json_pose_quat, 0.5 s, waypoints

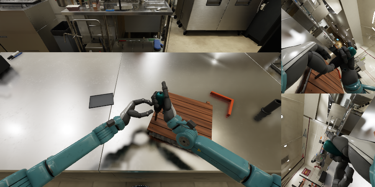R 466 -28 229, 16 90 40, 98 -17 1, 0, tips 66 96 78, 20 29 79, 5 25 65. L 456 -44 153, -1 -100 6, -100 1 0, 26, tips 16 -30 122, 21 -67 124, 4 -75 124. Base. Head 0 48. Camera 151 0 591, 67 0 -74, 0 -100 0
{"right": {"position": [0.466, -0.028, 0.229], "rotation": [0.537, -0.418, -0.354, -0.642], "gripper": 0.000, "thumb": [0.066, 0.096, 0.078], "index": [0.020, 0.029, 0.079], "middle": [0.005, 0.025, 0.065]}, "left": {"position": [0.456, -0.044, 0.153], "rotation": [0.517, 0.483, -0.486, 0.513], "gripper": 0.026, "thumb": [0.016, -0.030, 0.122], "index": [0.021, -0.067, 0.124], "middle": [0.004, -0.075, 0.124]}, "base": [0.000, 0.000, 0.000], "head": [-0.001, 0.839]}

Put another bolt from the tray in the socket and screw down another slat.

{"right": {"position": [0.466, -0.028, 0.230], "rotation": [0.535, -0.419, -0.357, -0.641], "thumb": [0.065, 0.096, 0.080], "index": [0.021, 0.029, 0.069], "middle": [0.005, 0.029, 0.060]}, "left": {"position": [0.456, -0.071, 0.155], "rotation": [0.517, 0.483, -0.481, 0.517], "gripper": 0.041, "thumb": [0.015, -0.019, 0.124], "index": [0.021, -0.075, 0.125], "middle": [0.004, -0.076, 0.125]}}
